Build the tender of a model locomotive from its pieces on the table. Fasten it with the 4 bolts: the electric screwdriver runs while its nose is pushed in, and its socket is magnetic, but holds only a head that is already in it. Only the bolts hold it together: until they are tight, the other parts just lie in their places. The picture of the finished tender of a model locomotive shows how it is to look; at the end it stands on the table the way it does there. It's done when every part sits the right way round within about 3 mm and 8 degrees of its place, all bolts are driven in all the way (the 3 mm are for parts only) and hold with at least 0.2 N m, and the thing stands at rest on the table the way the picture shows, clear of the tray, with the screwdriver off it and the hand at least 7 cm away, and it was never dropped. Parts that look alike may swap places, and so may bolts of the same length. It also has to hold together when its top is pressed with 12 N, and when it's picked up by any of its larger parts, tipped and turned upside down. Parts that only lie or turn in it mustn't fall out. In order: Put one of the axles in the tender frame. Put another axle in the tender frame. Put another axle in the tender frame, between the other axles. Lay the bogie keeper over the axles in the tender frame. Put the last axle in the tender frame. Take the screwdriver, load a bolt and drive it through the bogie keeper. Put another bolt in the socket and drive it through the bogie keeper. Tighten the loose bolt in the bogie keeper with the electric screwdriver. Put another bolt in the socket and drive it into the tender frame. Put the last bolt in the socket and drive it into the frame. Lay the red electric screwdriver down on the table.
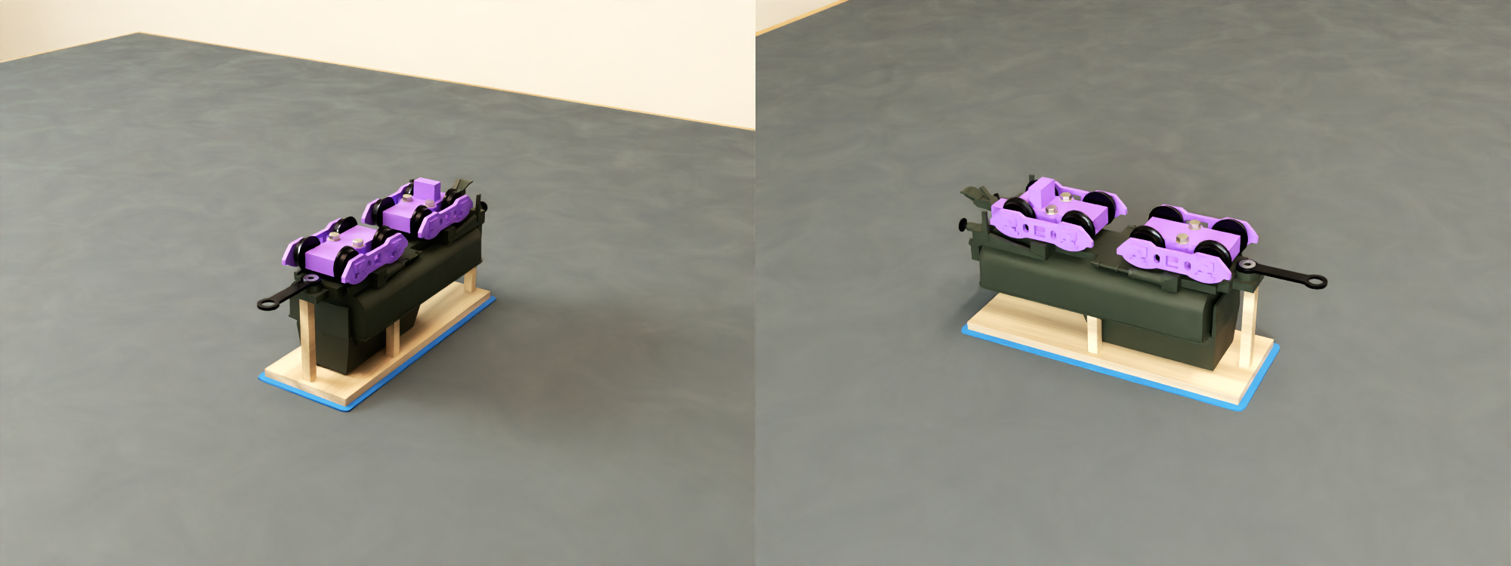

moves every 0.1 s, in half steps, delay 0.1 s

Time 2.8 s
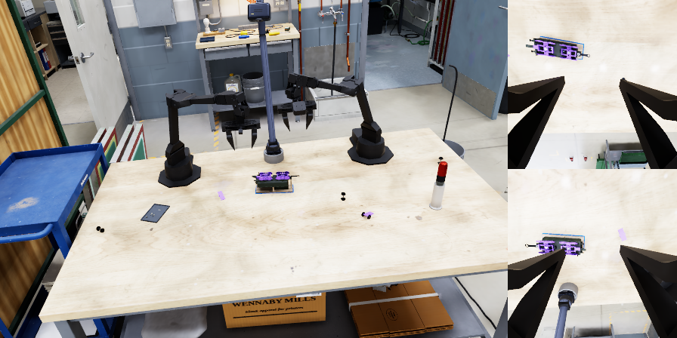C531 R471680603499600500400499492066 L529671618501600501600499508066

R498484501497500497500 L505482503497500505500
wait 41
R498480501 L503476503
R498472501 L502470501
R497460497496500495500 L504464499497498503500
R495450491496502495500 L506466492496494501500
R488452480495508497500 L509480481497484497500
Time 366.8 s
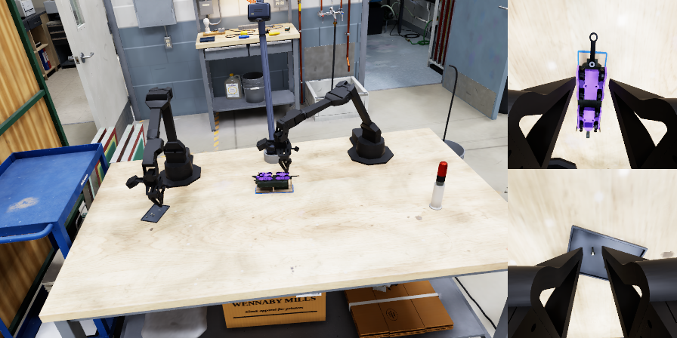C531 R379736591503600503503503400019 L514717617500600502499502400040

R494526502498500499496
R496520501
R496514501498500501497
hold
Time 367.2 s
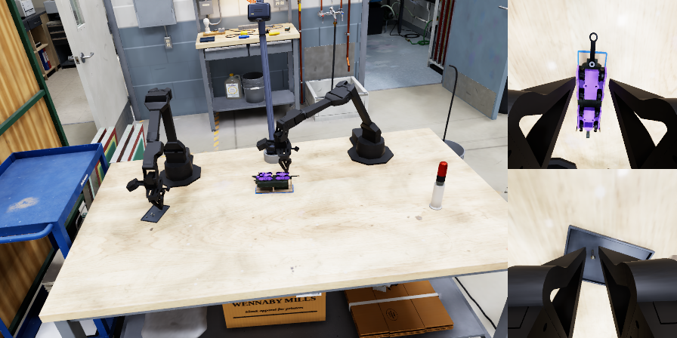C531 R378739591503600502503502400012 L514717617500600502499502400040

hold
R500502500
hold
hold
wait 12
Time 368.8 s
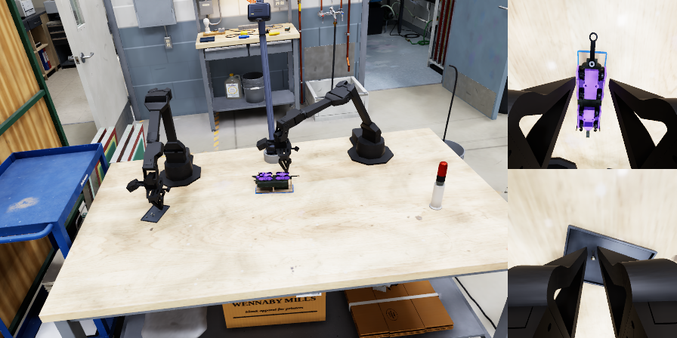C531 R378740591503600502502502400012 L514717617500600502499502400040

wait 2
R501504498
R501508498
R503510497
R503512497
R501510498
R502508499
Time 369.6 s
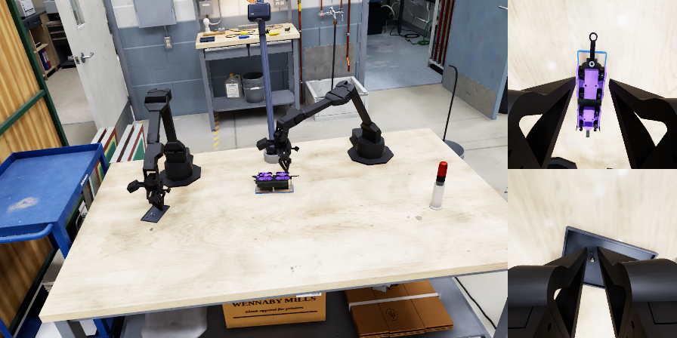C531 R378741591503600502502502400012 L514717617500600502499502400040

hold
hold
hold
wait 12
R502504499500500500496
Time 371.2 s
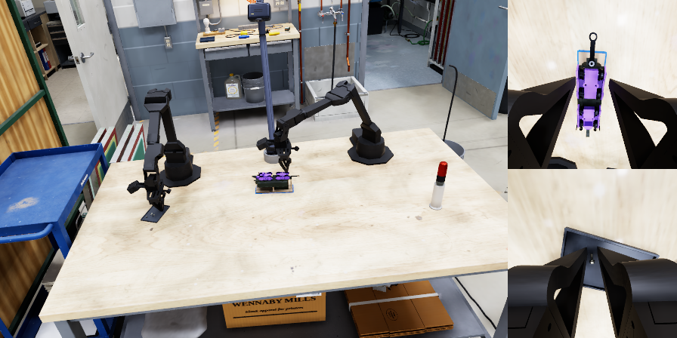C531 R378742591503600502502502400012 L514717617500600502499502400040

hold
R502504499500500500497
hold
R502504499500500500497
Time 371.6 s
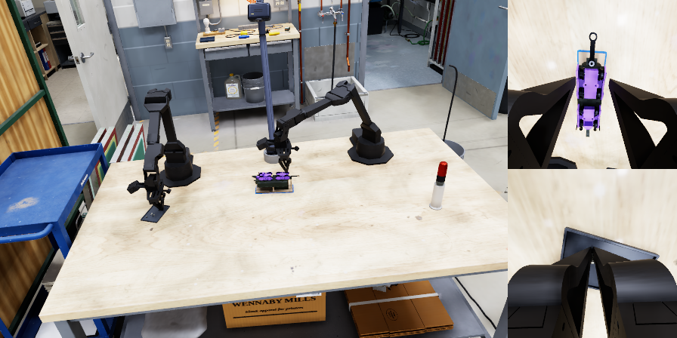C531 R378742591503600502502502400002 L514717617500600502499502400040

hold
hold
R502504499500500500504
hold
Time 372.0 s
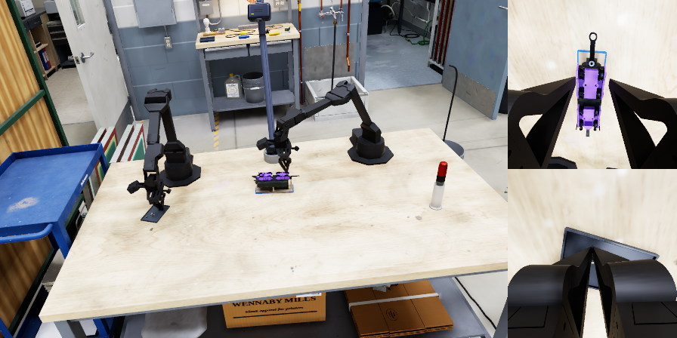C531 R378742591503600502502502400001 L514717617500600502499502400040

hold
hold
hold
hold
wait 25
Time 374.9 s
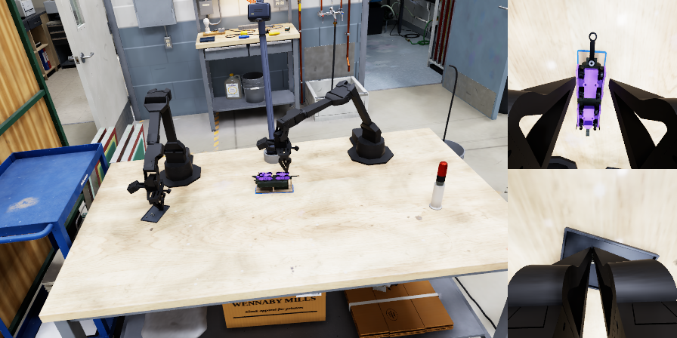C531 R378742591503600502502501400002 L514716617500600502499502400040

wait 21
L498454494494500508500
L504448486
L515440473491500505500
L529432454487500504504
L547434433484498500500
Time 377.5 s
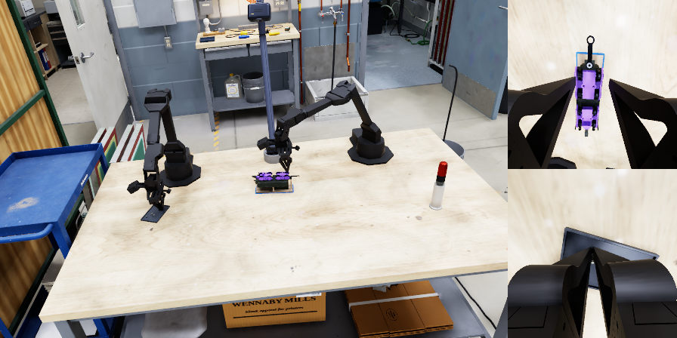C531 R378742591503600502502501400002 L515716616501600502499502400040

L563438416482496497500
L583444404483494490500
L596452400482494486500
L607454399483494484500
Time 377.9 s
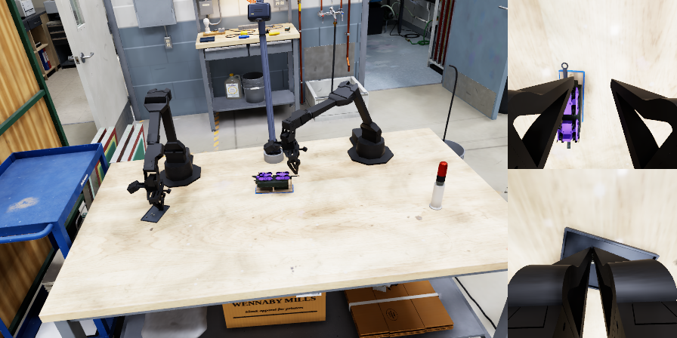C531 R378742591503600502502501400002 L527714602510599496500496400044

L612452404483494484500
L618452409484494482500
L621452414484494482500
L623450422486494481500
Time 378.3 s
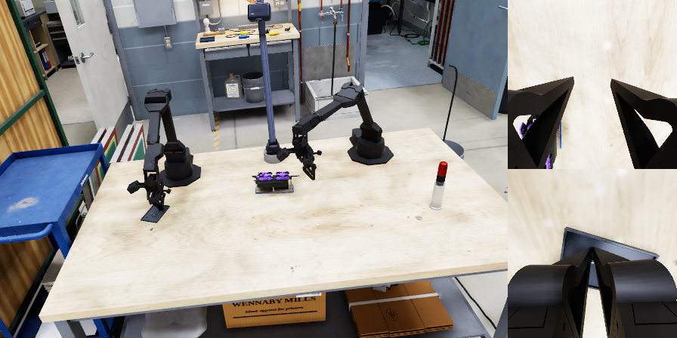C531 R378742591503600502502501400002 L542713590521597491501491400044

L627448427488492480504
L630444432488492480500
L634440437490492478500
L638438442490492478500
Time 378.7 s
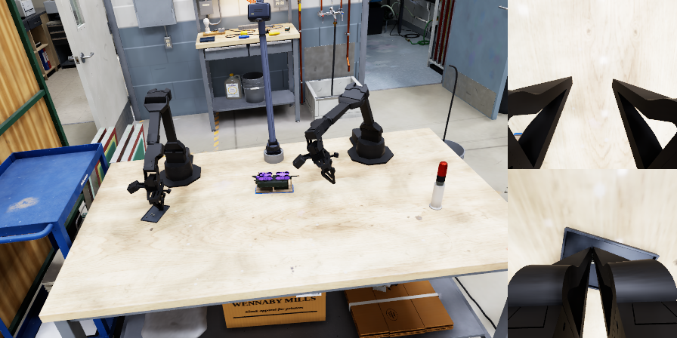C531 R378742591503600502502501400002 L561711579534593490503488401048

L641440448492490477500
L643442453492490477500
L644442459493490477500
L642440466495488476500
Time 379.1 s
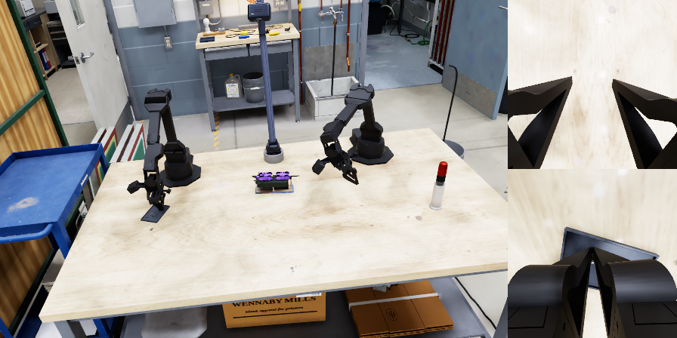C531 R378742591503600502502501400002 L584708570549587491505487401048

L642436472497488476504
L640434479497488476500
L639434484499488475500
L639434492499486475500
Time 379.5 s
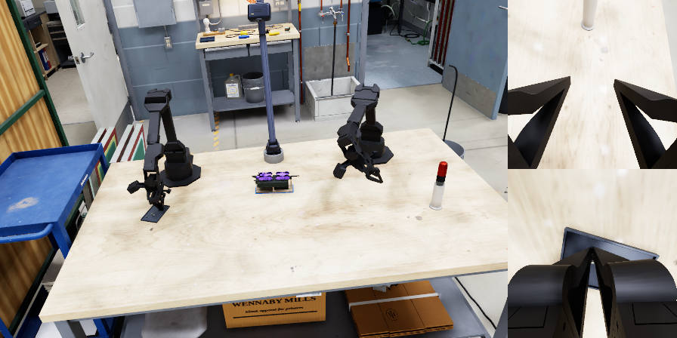C531 R378742591503600502502501400002 L602704566560580496508489401052

L643432499501486475500
L645432505503486474500
L643430514503484474500
L636434518504484476500
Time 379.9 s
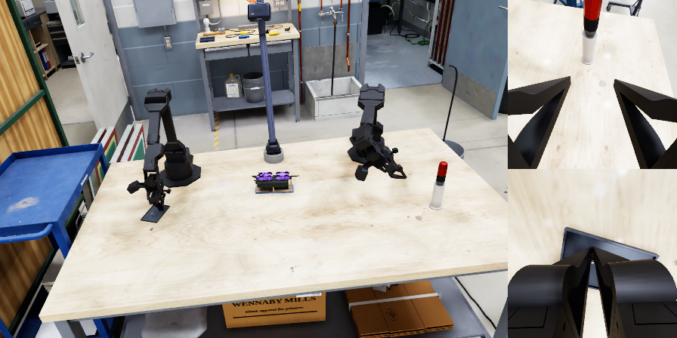C531 R378742591503600502502501400002 L623700565571571505513493401052

L627440522502486479500
L608448522501490483500
L586456519498492486500
L560462512
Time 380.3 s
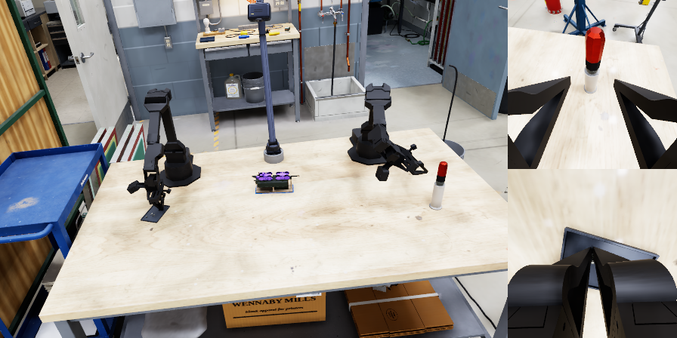C531 R378742591503600502502501400002 L641697568577562514519497402052

L540468508
L524474506493498498500
L514478504
L509478504494500500500
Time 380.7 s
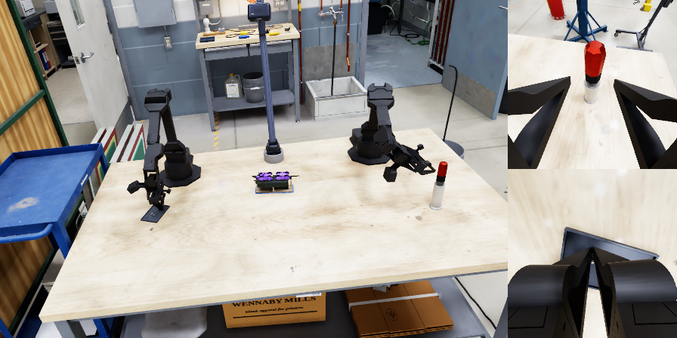C531 R378742591503600502502501400002 L647697568579559516521498402052

hold
hold
hold
hold
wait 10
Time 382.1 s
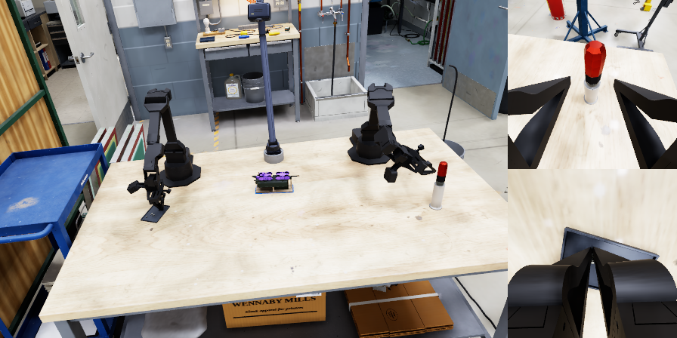C531 R378742591503600501502501400002 L647698568579559516521498402052

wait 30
L506478500494498500500
L510484497496492499500
L516490498496488499500
L522496496496482499500
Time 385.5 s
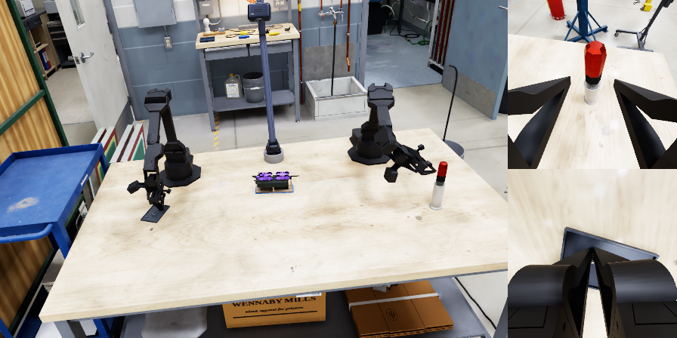C531 R378742591503600501502501400002 L647697568579559517522498403052

L526502497496480499500
L531504498496478499500
L531504498496480499500
L531504500498482499500
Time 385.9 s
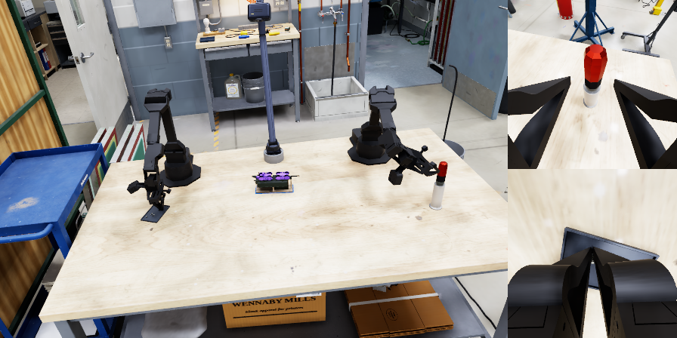C531 R378742591503600501502501400002 L650699568577559523530498405052

L528498503495488497500
L524492506
L518486505
L512486505496498499500
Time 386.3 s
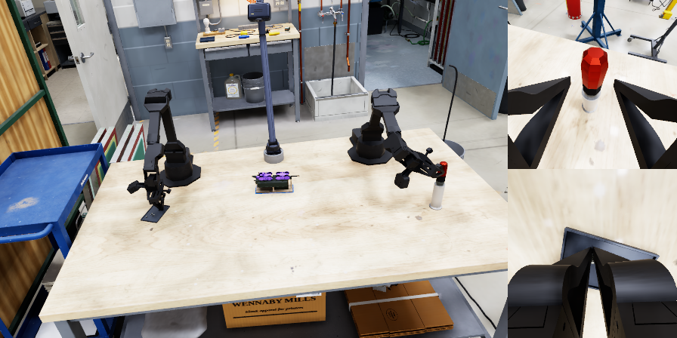C531 R378742591503600501502501400002 L654701569576559528537497407052

hold
hold
hold
hold
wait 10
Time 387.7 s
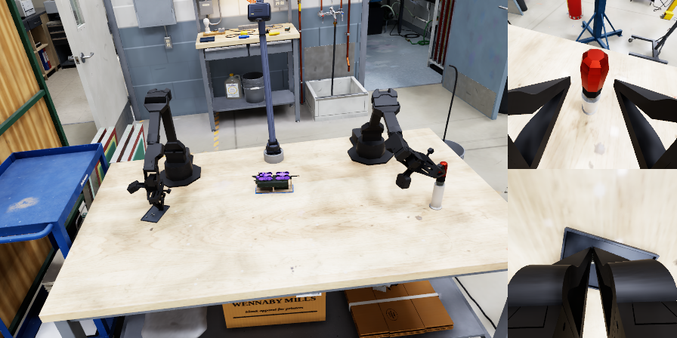C531 R378742591503600501502501400002 L655701569575559529538498407052

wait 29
L507482502
L511482503
L516484504
L519484507
L519484507
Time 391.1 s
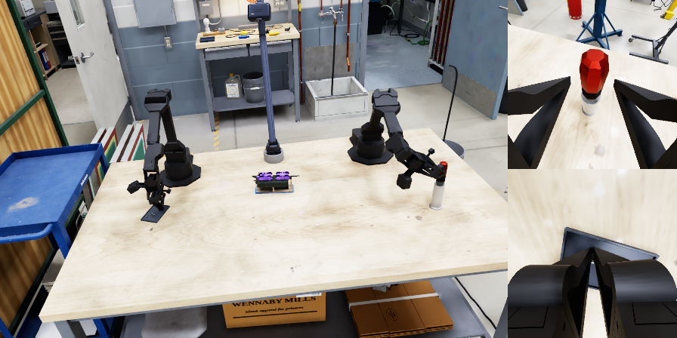C531 R378742591503600501502501400002 L656702569575559529538498407052

L519484507
L517480508
L516478506
L512474505491500498500
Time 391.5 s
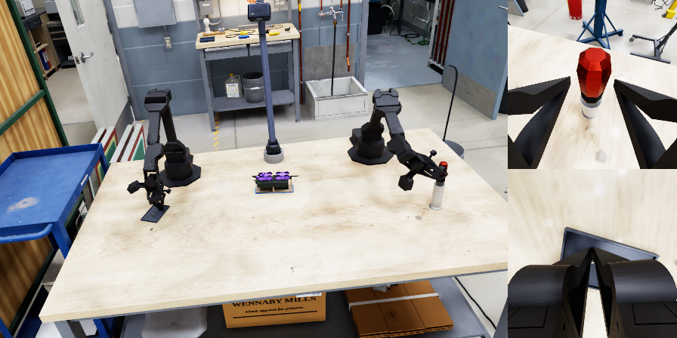C531 R378742591503600501502501400002 L658704570575559530538499407052

L509470504
hold
hold
hold
hold
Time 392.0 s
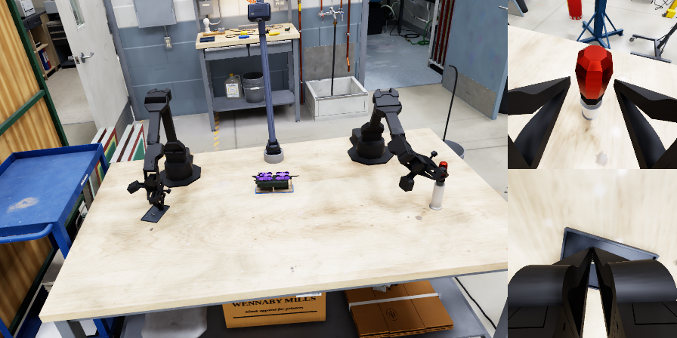C531 R378742591503600501502501400002 L659705570575559530537499407052

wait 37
L505464503491500498460
L505464503491500498460
L505464503491500498460
L505464503491500498463
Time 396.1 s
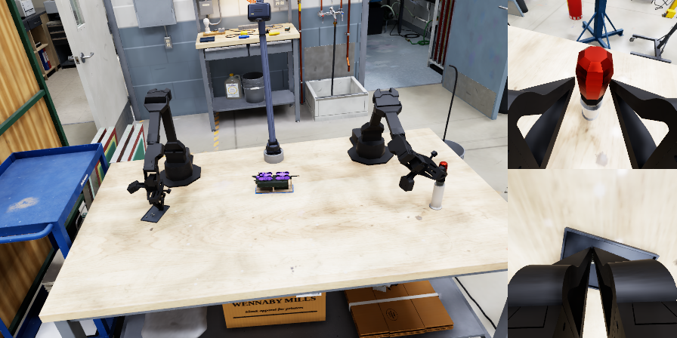C531 R378742591503600501502501400002 L659705570575559530537499407037

hold
hold
hold
hold
hold
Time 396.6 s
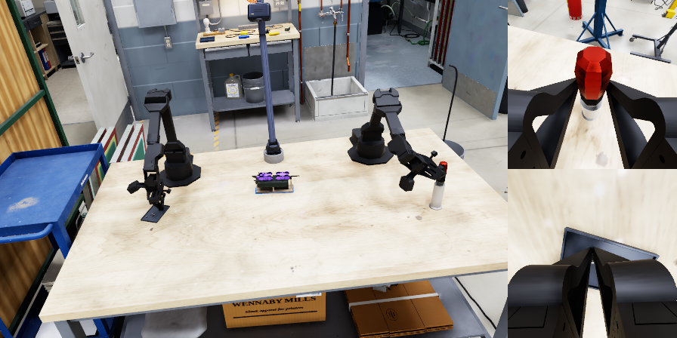C531 R378742591503600501502501400002 L659705570575559530537499407030

hold
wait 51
R501498498 L504458501489498499500
R500482492496500499500 L502440499487500497500
R501466487494500500500 L502422499485500498500
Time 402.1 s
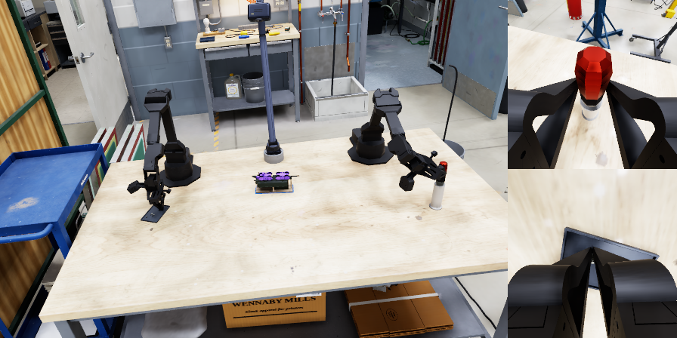C531 R378742591503600501502501400002 L659705570575559530537499407030

R503450487494498502500 L502406499
R508438485494492508500 L504390499
R520438488496480516500 L502378499484500496500
R534450495498466523500 L503372503
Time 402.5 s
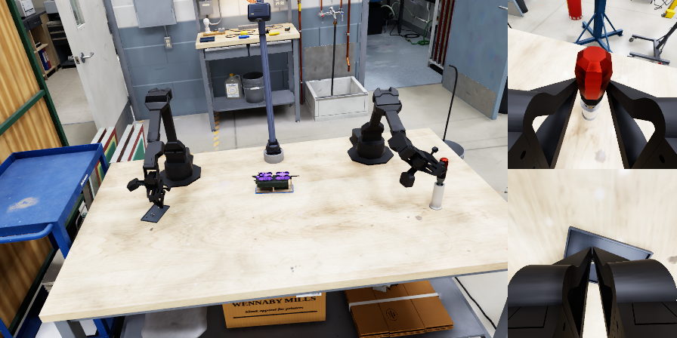C531 R379737591500600503506503400002 L659698570575559529537499407030

R548470501503450534500 L504370507
R561484502504438545500 L505372509
R572488496498428552500 L504378507489500497500
R582488489491422557500 L504386507
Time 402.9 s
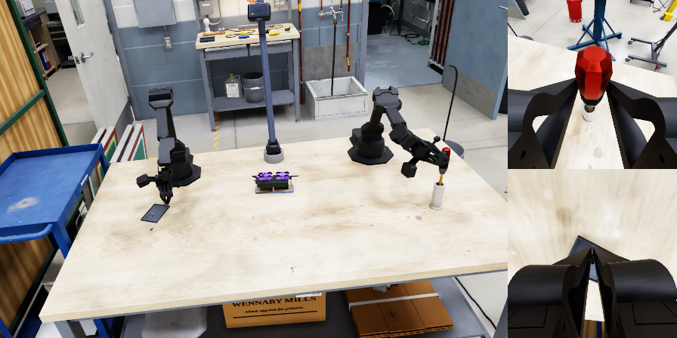C531 R387735592478598503532510406002 L659687569575559529537499407030

R593488482485418556500 L502392506491500496500
R604482479478416554500 L497398503487498497500
R617474480470416548500 L485400500477498498500
R626468483464418541500 L467410493462498498500
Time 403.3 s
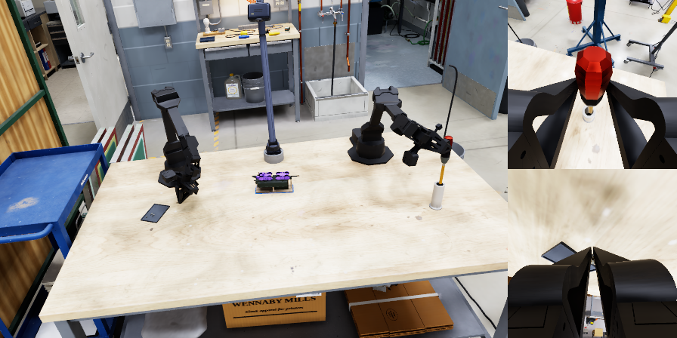C531 R400733590457589483561515422002 L659676570575559528537497407030

R635464491462420534500 L441430481446498499500
R639462500460424528500 L417444471428496504500
R640460508460428522500 L394452463415494509500
R642462518461430515500 L380452465407490518500
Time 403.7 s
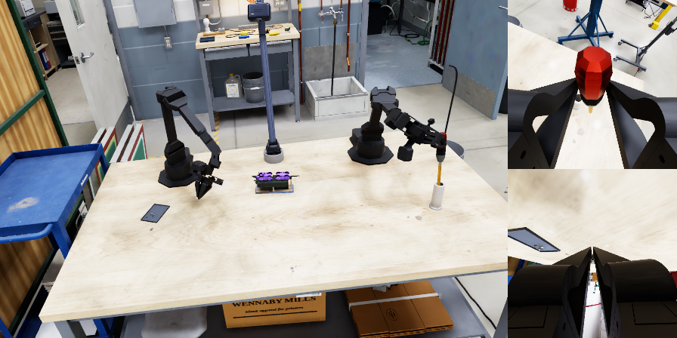C531 R420727588457573447586514450002 L650673565575564516539476411030

R643464528463434508500 L369460470407488524500
R641466537464436506500 L364466476411486531500
R636466549465438502500 L360464483417484536500
R633464558468440499500 L359462492420482541500
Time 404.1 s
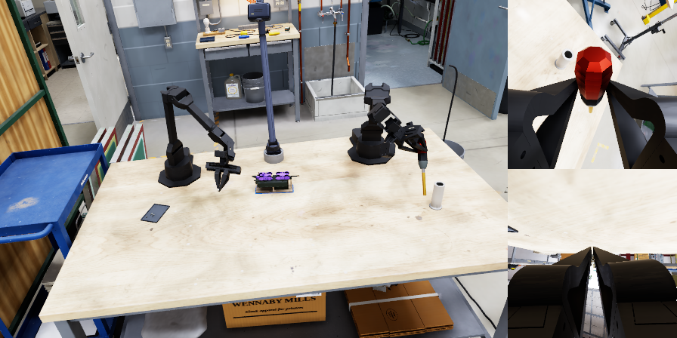C531 R441722593477559423597511480002 L630674558567574491551446433030

R628462570470440496500 L359460500426480548500
R622462580471442494500 L357458509430478553500
R616464588473444491500 L355456516435476556500
R610468596474446491500 L355454522440474561500
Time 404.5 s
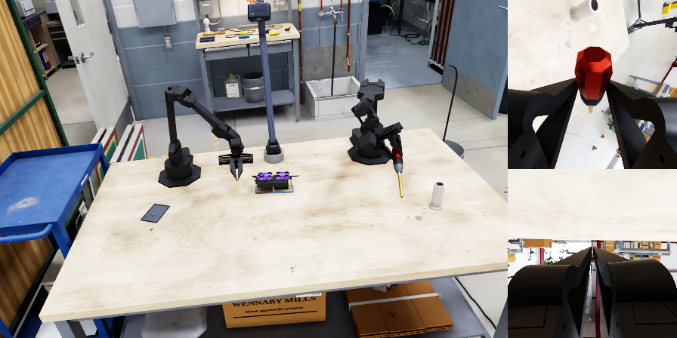C531 R461717603505546411599508509002 L608676555551581471571441462030

R604470602476446490500 L357454530447472563500
R599470607478446488500 L361452537452472566500
R594468613480446487500 L364450547457470568500
R588468614483448484500 L363446553462470571500
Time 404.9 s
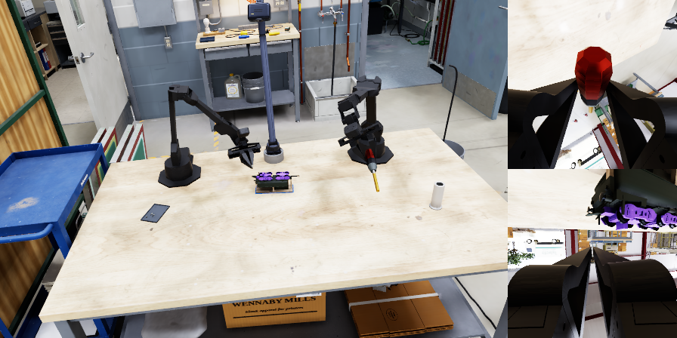C531 R476713619533534412593504536002 L585677558531585458591461488030

R583466612485452483500 L367442558469468573500
R576468601487456483500 L370442564474468576500
R568474580492464486500 L375440566480468576500
R559482554495472489500 L377438572484468577500
